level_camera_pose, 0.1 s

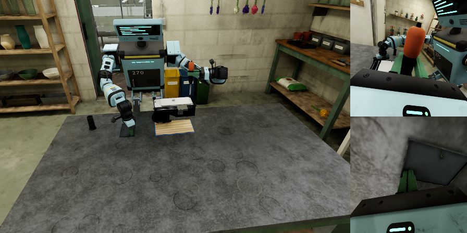R -290 817 1074, 7 100 5, -55 0 84, 2. L 91 468 1248, -100 0 5, 5 1 100, 29. Base. Camera 1593, 0 54 84, 100 0 0
R428704518507600505445500584002 L523617562400500505505501600029 B500500500

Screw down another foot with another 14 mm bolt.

R428704518508600505445500584000 L523618562400500505505500600001
